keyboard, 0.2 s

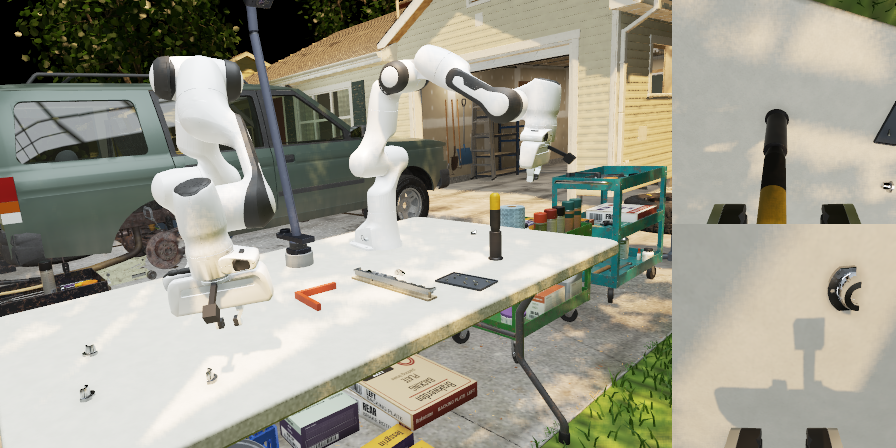R -242 348 889, 9 99 12, -99 10 -3, 22. L 590 172 1439, -11 99 8, -60 0 -80, 37. Camera 447, -1 19 98, 100 8 0

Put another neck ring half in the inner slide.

R> a20 f18 s28 k4 q3 j3
